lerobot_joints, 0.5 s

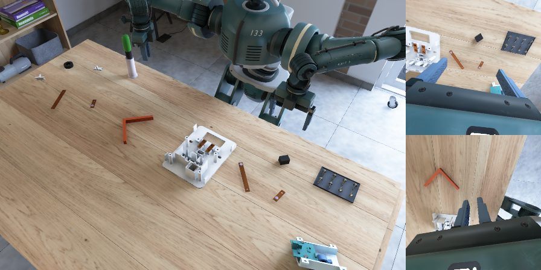R joints 117 76 -93 125 -70 105 122, 329 -310 265, -1 1 -100, -94 -34 0, 18. L joints -10 118 25 125 120 -84 42, 329 310 266, 0 0 -100, 0 100 0, 110. Torso joints 330. Base. Camera 1106 508 1027, -55 -38 -75, -57 82 0
{"right_j1.pos": 117.0, "right_j2.pos": 75.5, "right_j3.pos": -92.6, "right_j4.pos": 124.5, "right_j5.pos": -70.3, "right_j6.pos": 105.2, "right_j7.pos": 121.9, "right_grip.pos": 16, "left_j1.pos": -10.3, "left_j2.pos": 118.3, "left_j3.pos": 25.1, "left_j4.pos": 124.8, "left_j5.pos": 120.1, "left_j6.pos": -84.5, "left_j7.pos": 42.2, "left_grip.pos": 100, "t1.pos": 329.5, "forward.pos": 0.0, "left.pos": 0.0, "turn_left.pos": 0.0}

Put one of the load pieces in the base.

{"right_j1.pos": 117.0, "right_j2.pos": 75.4, "right_j3.pos": -92.6, "right_j4.pos": 124.5, "right_j5.pos": -70.3, "right_j6.pos": 105.2, "right_j7.pos": 121.9, "right_grip.pos": 16, "left_j1.pos": -10.4, "left_j2.pos": 118.3, "left_j3.pos": 25.1, "left_j4.pos": 124.7, "left_j5.pos": 120.1, "left_j6.pos": -84.4, "left_j7.pos": 42.1, "left_grip.pos": 100, "t1.pos": 329.5, "forward.pos": 0.8, "left.pos": 78.5, "turn_left.pos": 0.0}
